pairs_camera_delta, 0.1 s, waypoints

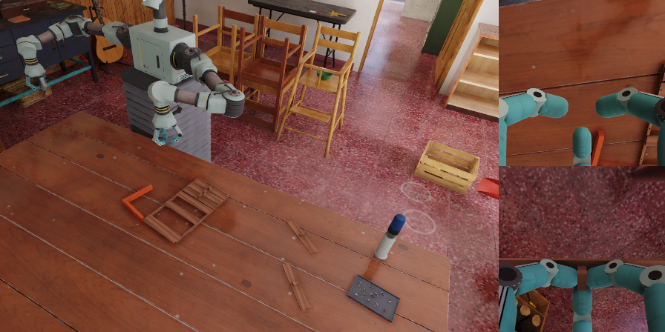R -1151 -426 1840, -7 77 64, -9 63 -77, 7, tips 0 -12 133, 10 6 134, -9 6 133. L -352 -105 1424, -4 76 65, 100 9 -3, 29, tips 0 23 133, 19 -12 133, -19 -11 133. Base. Camera 997, 8 -77 -64

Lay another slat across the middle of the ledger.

R: position x=-2 y=+1 z=+2 rotation rx=+0.1 ry=-0.6 rz=-0.4 grip=-7 thumb thumb_x=+0 thumb_y=+3 thumb_z=-2 index index_x=-3 index_y=-4 index_z=-3 middle middle_x=+1 middle_y=-1 middle_z=-1 | L: position x=-2 y=-2 z=+0 rotation rx=-0.3 ry=-0.2 rz=+0.2 grip=-1 thumb thumb_x=+0 thumb_y=+0 thumb_z=+0 index index_x=-1 index_y=+1 index_z=+0 middle middle_x=+0 middle_y=+0 middle_z=+0 | base forward=-2 left=+22 turn_left=+0.7
